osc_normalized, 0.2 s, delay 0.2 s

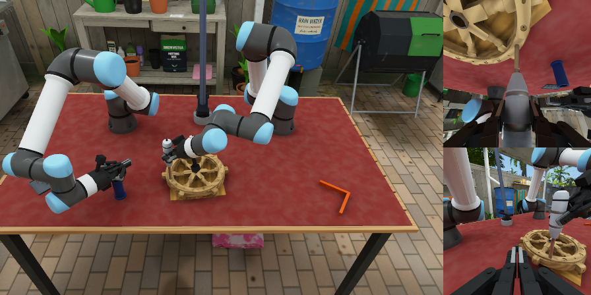R 509 -293 150, -77 63 -10, 63 77 0, 2. L 490 -120 186, -45 -63 -64, 81 -59 0, 37. Camera 1388 25 1001, -76 5 -65, 3 100 4

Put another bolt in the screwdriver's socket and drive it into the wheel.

[0.000, -0.002, -0.002, -0.002, 0.005, 0.002, 1.00, -0.005, -0.004, 0.014, 0.009, 0.003, 0.056, 0.36]
